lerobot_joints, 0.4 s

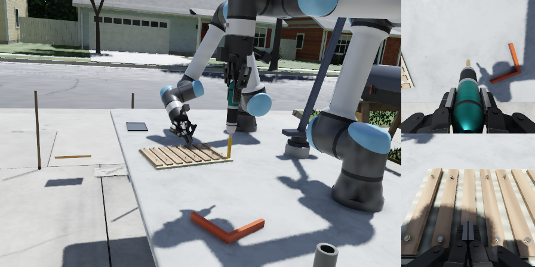R joints -5 21 133 132 35 63, 448 -119 44, -15 83 -53, 98 18 0, 0. L joints -7 -13 107 94 91 -7, 468 339 309, 0 1 -100, 0 100 1, 30. Camera 846 1185 443, -31 -91 -26, -95 31 7
{"right_j1.pos": -4.8, "right_j2.pos": 20.8, "right_j3.pos": 133.2, "right_j4.pos": 131.9, "right_j5.pos": 34.8, "right_j6.pos": 63.4, "right_grip.pos": 0, "left_j1.pos": -7.3, "left_j2.pos": -13.1, "left_j3.pos": 107.1, "left_j4.pos": 94.0, "left_j5.pos": 90.6, "left_j6.pos": -7.2, "left_grip.pos": 35}

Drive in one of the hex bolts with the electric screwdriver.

{"right_j1.pos": -4.8, "right_j2.pos": 20.8, "right_j3.pos": 133.2, "right_j4.pos": 131.9, "right_j5.pos": 34.8, "right_j6.pos": 63.4, "right_grip.pos": 0, "left_j1.pos": 5.8, "left_j2.pos": -7.4, "left_j3.pos": 104.5, "left_j4.pos": 97.2, "left_j5.pos": 90.0, "left_j6.pos": 5.8, "left_grip.pos": 23}
